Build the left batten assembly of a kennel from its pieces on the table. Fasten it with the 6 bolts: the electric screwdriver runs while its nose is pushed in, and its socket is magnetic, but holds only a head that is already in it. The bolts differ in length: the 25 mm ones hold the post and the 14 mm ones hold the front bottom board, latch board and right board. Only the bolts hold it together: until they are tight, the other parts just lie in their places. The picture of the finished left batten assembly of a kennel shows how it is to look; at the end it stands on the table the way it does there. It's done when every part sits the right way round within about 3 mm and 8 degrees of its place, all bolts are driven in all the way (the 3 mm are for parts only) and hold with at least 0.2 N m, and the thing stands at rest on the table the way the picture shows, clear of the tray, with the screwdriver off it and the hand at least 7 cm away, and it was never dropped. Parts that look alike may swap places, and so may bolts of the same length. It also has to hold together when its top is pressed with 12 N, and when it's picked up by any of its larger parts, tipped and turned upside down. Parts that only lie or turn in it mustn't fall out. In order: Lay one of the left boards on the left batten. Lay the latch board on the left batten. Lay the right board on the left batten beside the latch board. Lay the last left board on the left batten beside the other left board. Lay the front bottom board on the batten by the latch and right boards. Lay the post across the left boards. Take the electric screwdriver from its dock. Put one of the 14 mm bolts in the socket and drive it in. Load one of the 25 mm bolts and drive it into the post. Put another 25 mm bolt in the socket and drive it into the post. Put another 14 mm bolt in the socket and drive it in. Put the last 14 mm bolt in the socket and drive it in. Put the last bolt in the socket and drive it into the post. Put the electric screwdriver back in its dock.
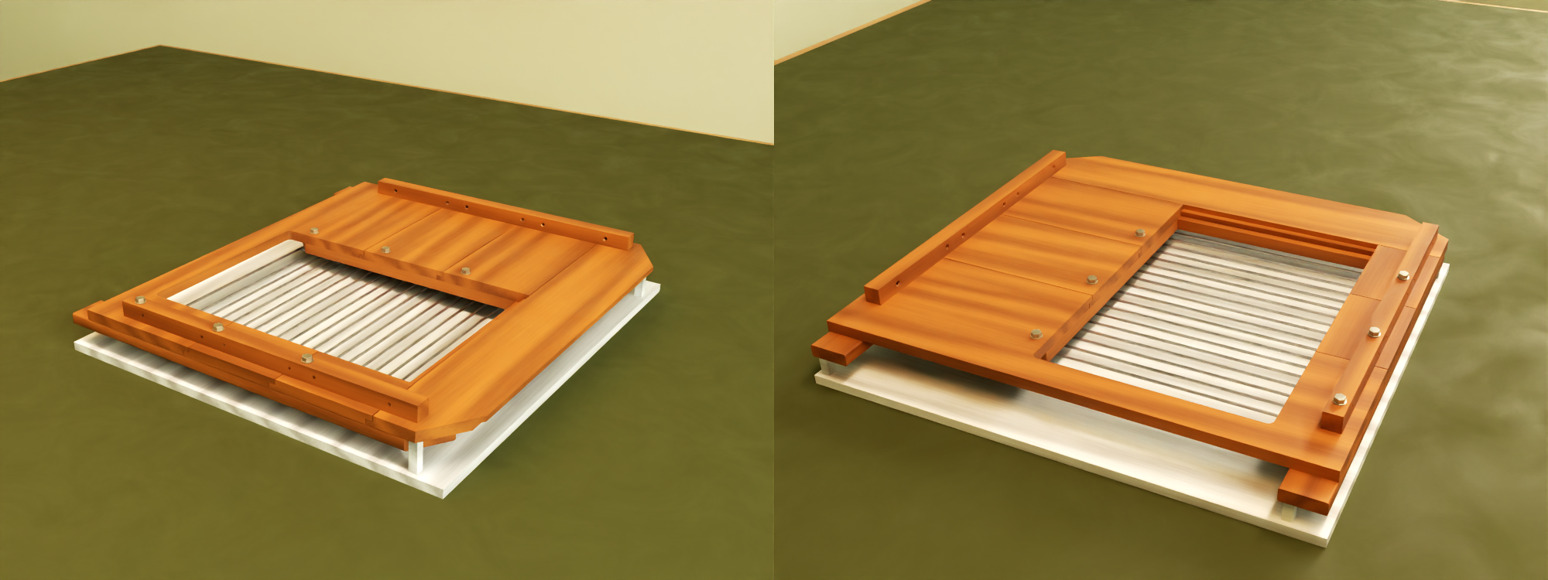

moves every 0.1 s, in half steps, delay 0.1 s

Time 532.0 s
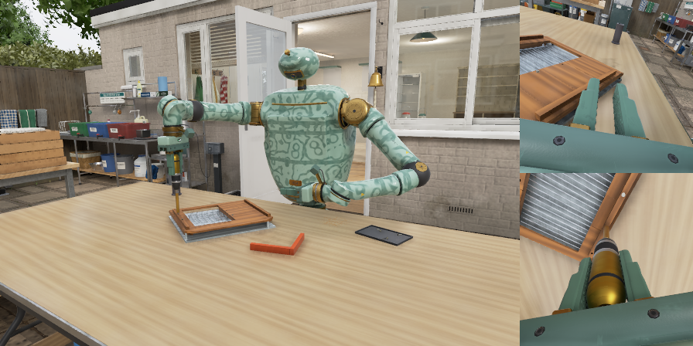C511 R426557553500600500459499409030e429505626 L518577564419508558558500582017e632561554

R501498504
hold
hold
hold
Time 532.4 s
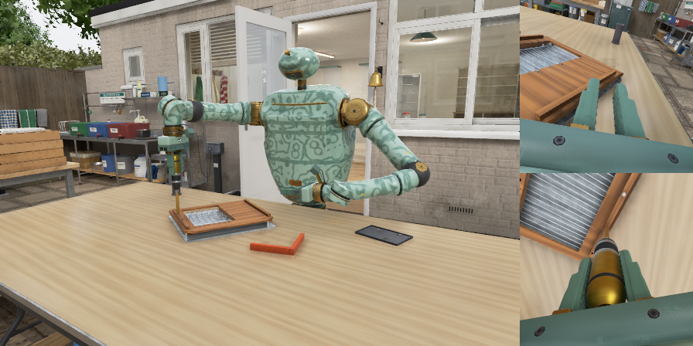C511 R426557553500600499459499409030e429505626 L518577564419508558558500582017e632561554

hold
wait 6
R500504500
R500510500
R500514500
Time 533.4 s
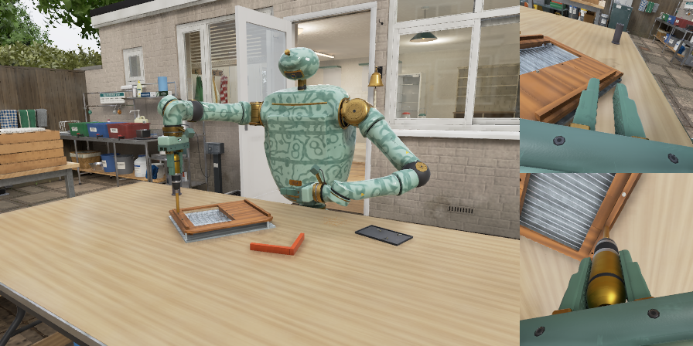C511 R426557553500600499459499409030e429505626 L518577564419508558558500582017e632561554

R500512500
hold
hold
hold
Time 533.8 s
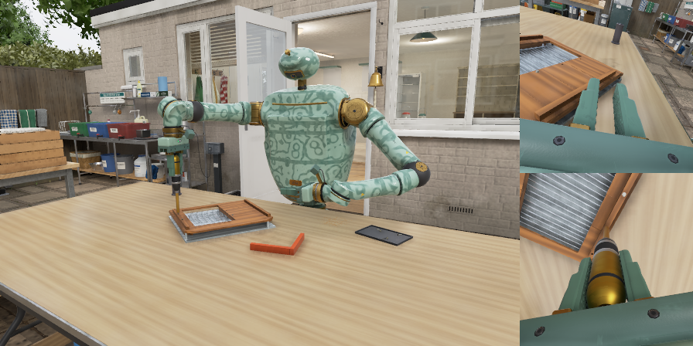C511 R426558553500600499459499409030e429505626 L518577564419508558558500582017e632561554

hold
hold
R499510502
hold
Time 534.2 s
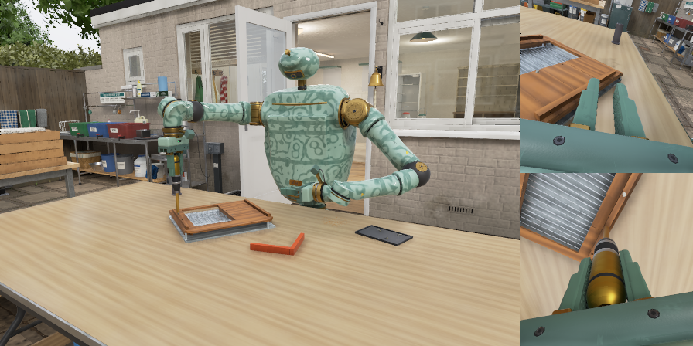C511 R426558553500600499459499409030e429505626 L518577564419508558558500582017e632561554

hold
hold
hold
hold
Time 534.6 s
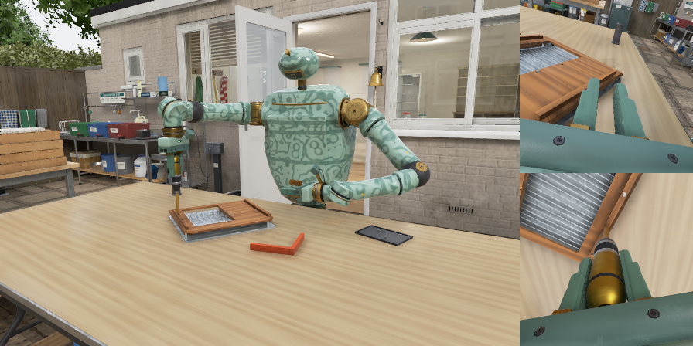C511 R426558553500600499460499409030e429506626 L518577564419508558558500582017e632561554

R500510500
hold
hold
hold
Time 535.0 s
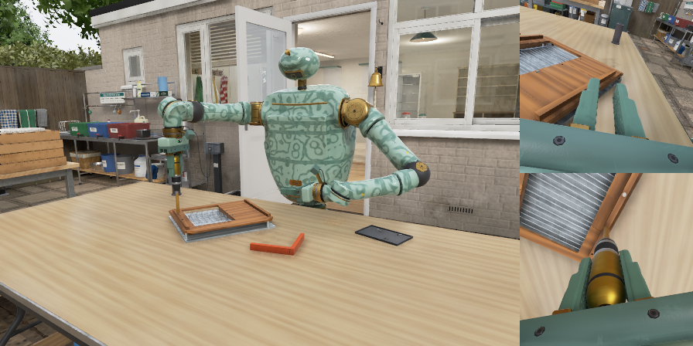C511 R426558553500600499459499409030e429506626 L518577564419508558558500582017e632561554

hold
hold
hold
R499510502
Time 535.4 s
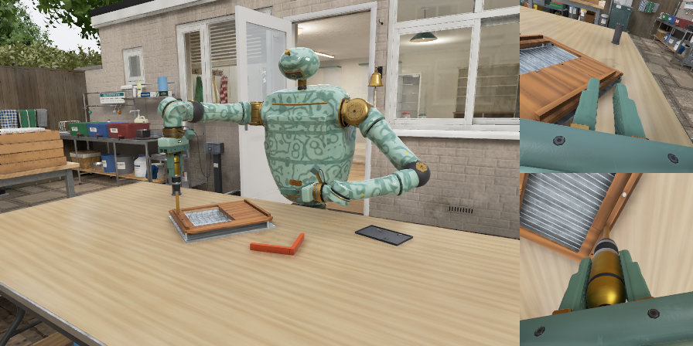C511 R426558553500600499459499409030e429506626 L518577564419508558558500582017e632561554

hold
hold
R500510500
hold
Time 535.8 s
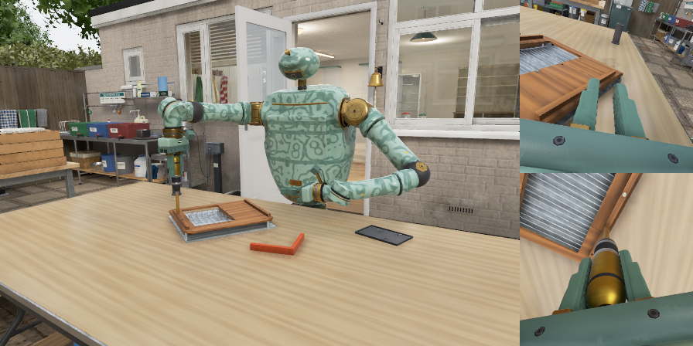C511 R426559554500600499460499409030e429506626 L518577564419508558558500582017e632561554

hold
hold
hold
hold
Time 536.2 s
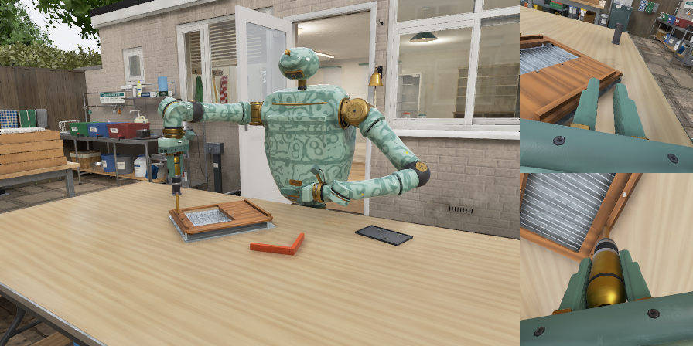C511 R426559553500600499459499409030e429506626 L518577564419508558558500582017e632561554

hold
R500510500
hold
hold
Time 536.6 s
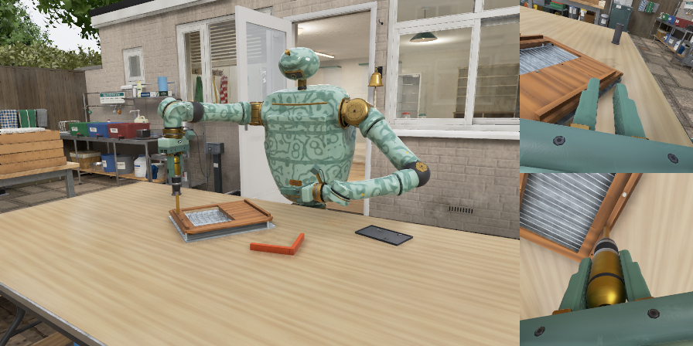C511 R426559553500600499459499409030e429506626 L518577564419508558558500582017e632561554

R499510502
hold
hold
R500510500
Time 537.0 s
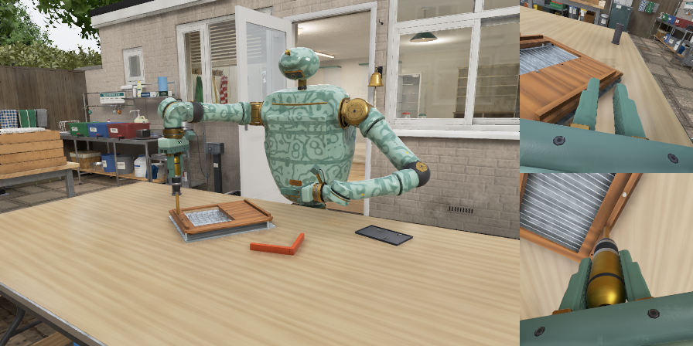C511 R426559553500600499460499409030e429506626 L518577564419508558558500582017e632561554

hold
hold
hold
hold
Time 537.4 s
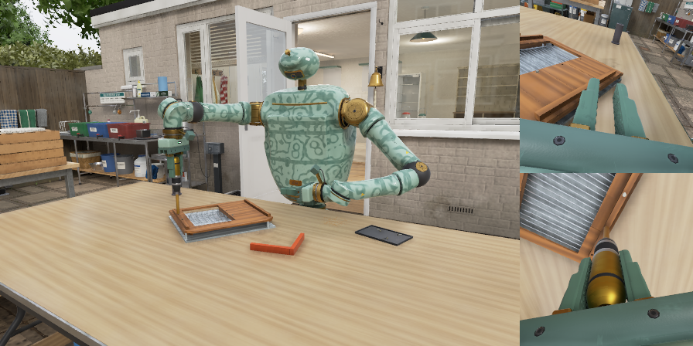C511 R426559553499600499459499409030e429506626 L518577564419508558558500582017e632561554

R499510502
hold
hold
R500510500
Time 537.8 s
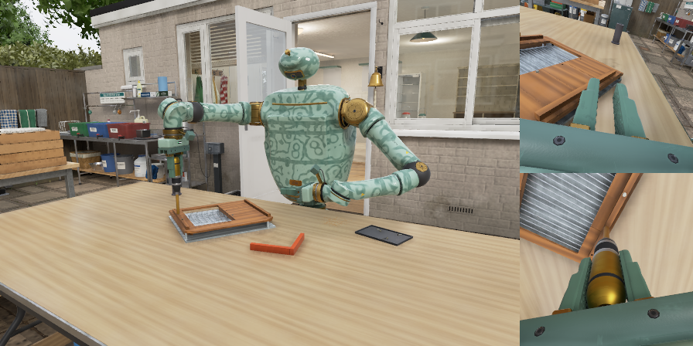C511 R426559554500600499460499409030e429506626 L518577564419508558558500582017e632561554

hold
hold
hold
R499510502
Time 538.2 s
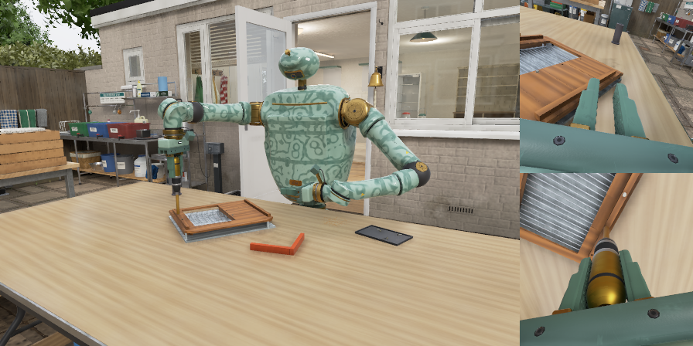C511 R426559553499600499459499409030e429506626 L518577564419508558558500582017e632561554

hold
hold
R500510500
hold
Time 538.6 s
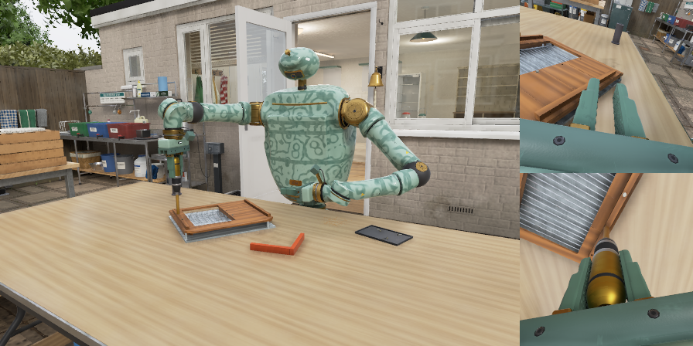C511 R426559554500600499460499409030e429506626 L518577564419508558558500582017e632561554

hold
hold
hold
R500510500
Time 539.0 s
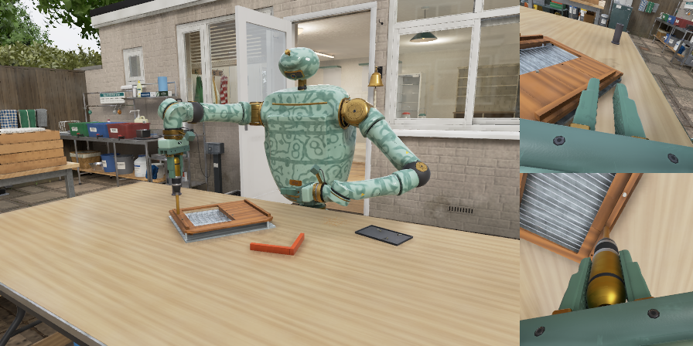C511 R426560553499600499460499409030e429506626 L518577564419508558558500582017e632561554

hold
hold
R499510502
hold
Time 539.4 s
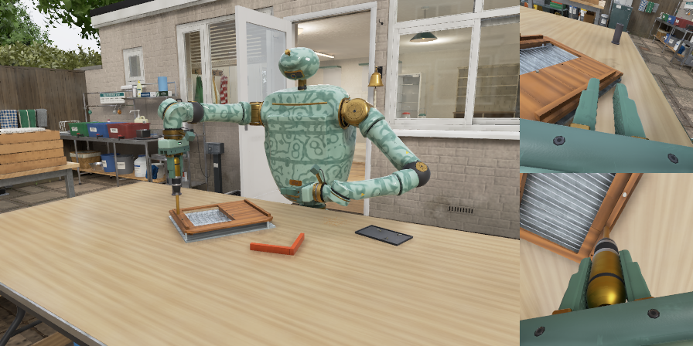C511 R426560553499600499460499408030e429506626 L518577564419508558558500582017e632561554

hold
R500510500
hold
hold
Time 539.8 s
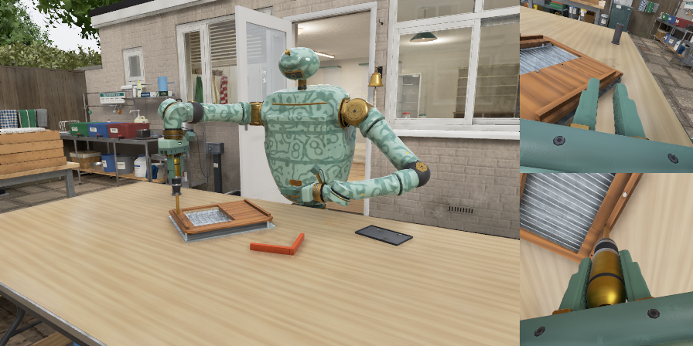C511 R426560553499600499460499409030e429506626 L518577564419508558558500582017e632561554

hold
hold
hold
hold
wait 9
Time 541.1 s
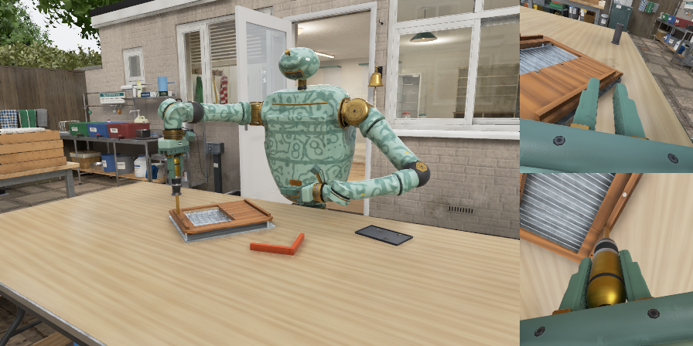C511 R426560553499600499460499409030e429506626 L518577564419508558558500582017e632561554

hold
hold
hold
hold
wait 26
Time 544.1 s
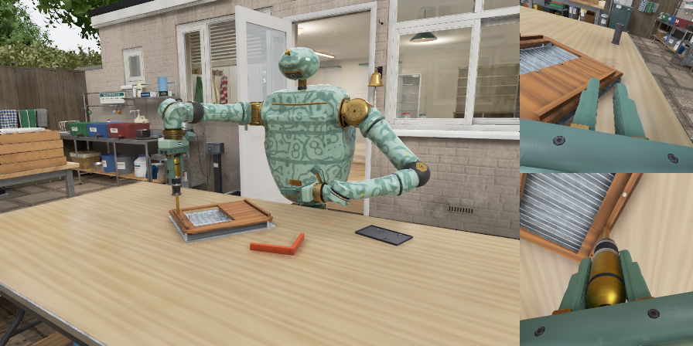C511 R426560553499600499459499409030e429506626 L518577564419508558558500582017e632561554

hold
hold
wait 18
L501500498498500499500
L506502493491502502500
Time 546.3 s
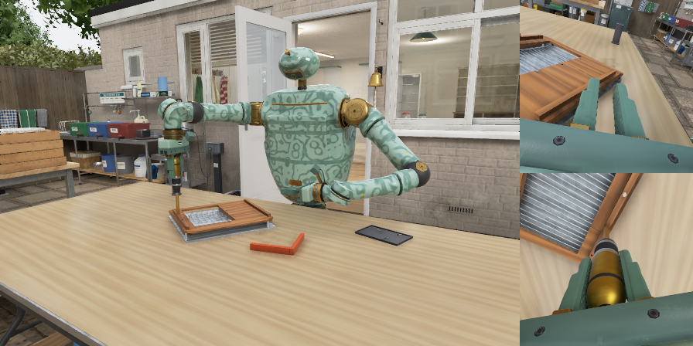C511 R426560553499600499459499409030e429506626 L518577564419508558558500582017e632561554

L516502488481502501500
L526504480466504501500
L536508475455508504503
L547510466445512505500
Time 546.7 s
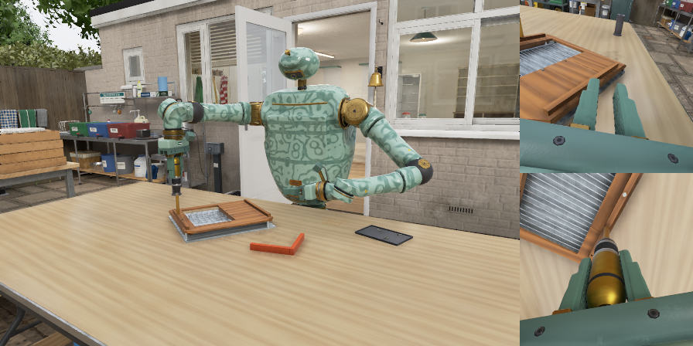C511 R426560553499600499459499409030e429506626 L522577561420518557560515579018e636556553

L555512460439516503494
L558510458437520503500
L558510458437522503500
L556510458439526501500
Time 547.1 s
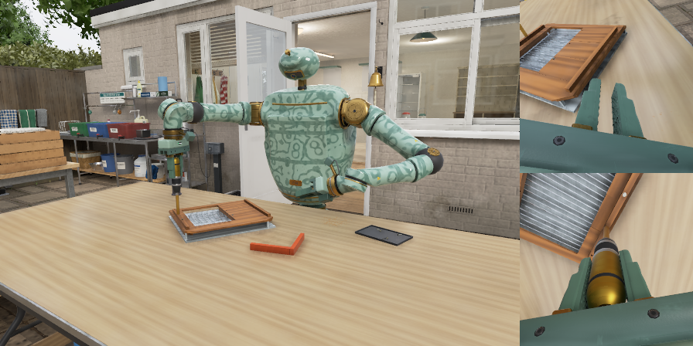C511 R426560553499600499459499409030e429506626 L534579553426541553567548557014e643546550

L556512458439530501500
L558512458442532500500
L560512459442534498503
L558512458445538497500
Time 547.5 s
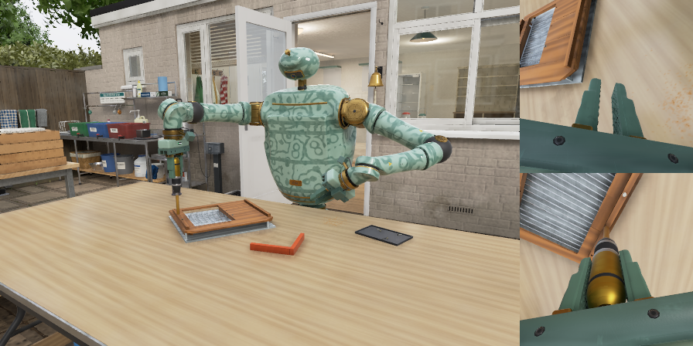C511 R426560553499600499459499409030e429506626 L546581544436562545575565516014e648536550

L556512456447542495494
L557510454450542494500
L559508454450544492500
L560506459453548489500
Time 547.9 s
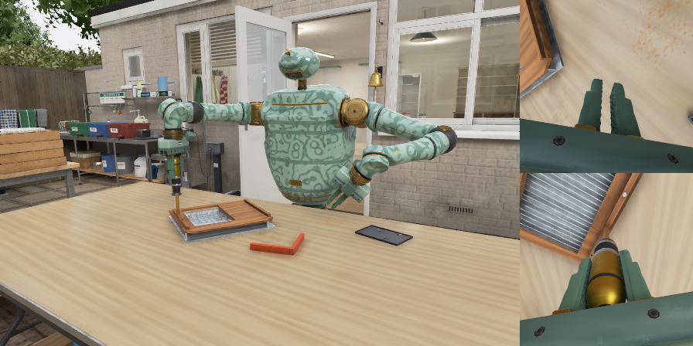C511 R426560553499600499459499409030e429506626 L558583536451580535574559469011e650529549

L560504457456550487500
L560506457460550487500
L561506455463552485503
L561506453463554483500
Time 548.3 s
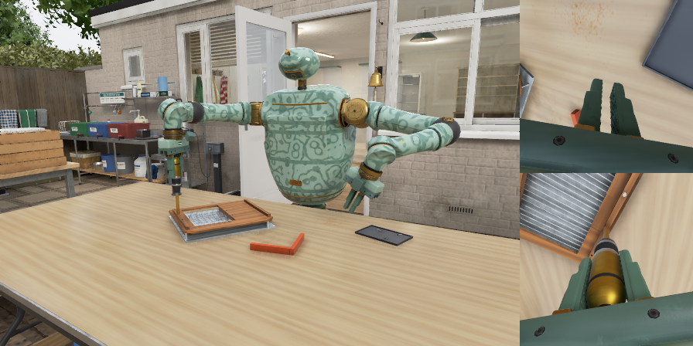C511 R426560553499600499459499409030e429506626 L571585527469592522559537428011e652523549

L561506455466554482496
L562508459471554479500
L557510462475552478500
L547518468479546479500
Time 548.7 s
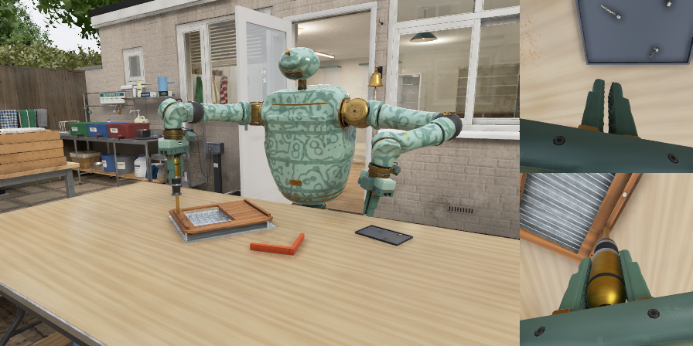C511 R426560553499600499459499409030e429506626 L584587518488599508528511405007e653520549

L534528474484536483500
L523534484491522489500
L513536491493512494500
L505530495
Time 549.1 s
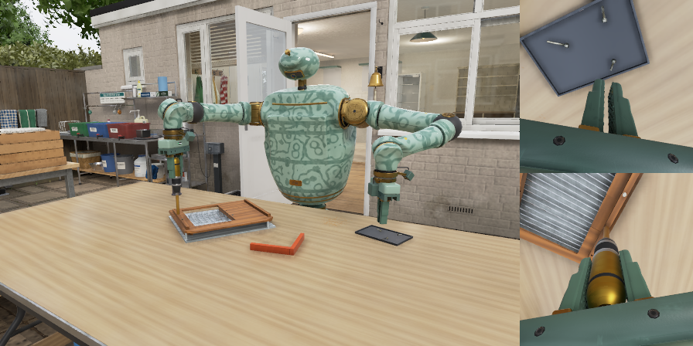C511 R426560553499600499459499409030e429506626 L591593514499600500506500400007e652523550

L502520499
L500510500
hold
hold
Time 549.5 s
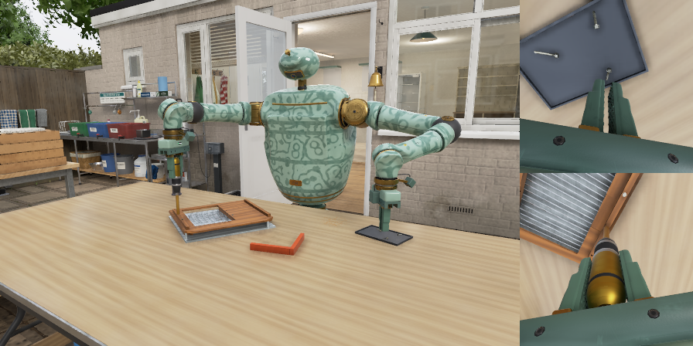C511 R426560553499600499459499409030e429506626 L592596513500600499505499400007e652524550

hold
hold
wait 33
L504504499500500500503
L510514501
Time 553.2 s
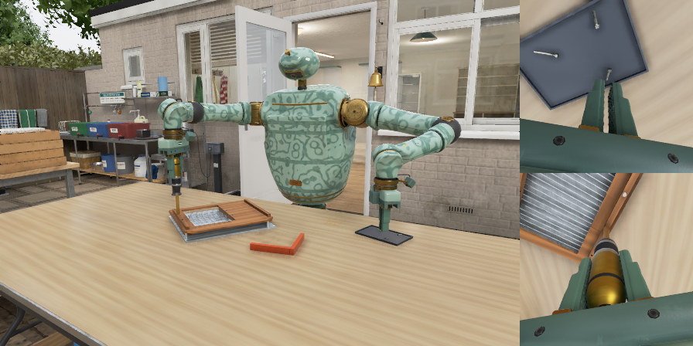C511 R426560553499600499459499409030e429506626 L592596513500600499505499400007e652524550

L516524501
L518530501
L515528500
L506518500
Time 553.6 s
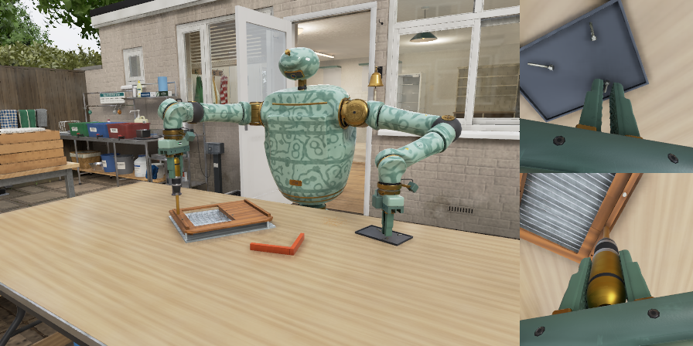C511 R426560553499600499459499409030e429506626 L596602513500600499505499400010e653524551

L501508498502500501505
L498502499
L498500499500500500497
hold
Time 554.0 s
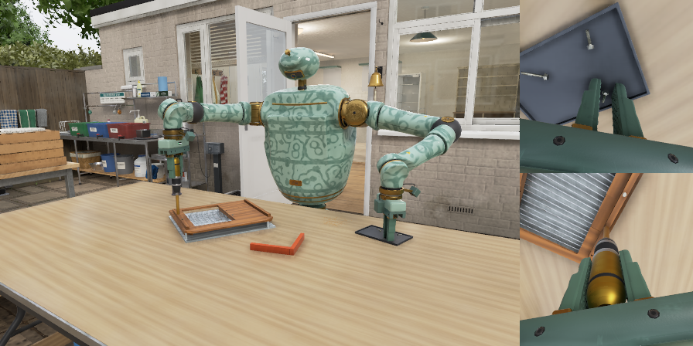C511 R426560553499600499459499409030e429506626 L596604513500600500505500400013e653525551

hold
L500500500500500500495
hold
L499500502
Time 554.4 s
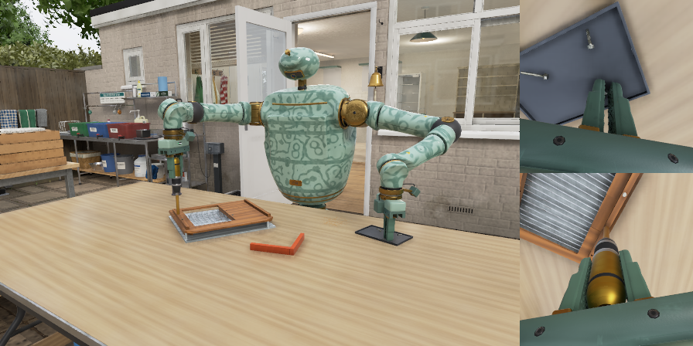C511 R426560553499600499459499409030e429506626 L596604513500600499505499400006e653525551

L501500504
L504500507500500500497
L509500511
L510500515
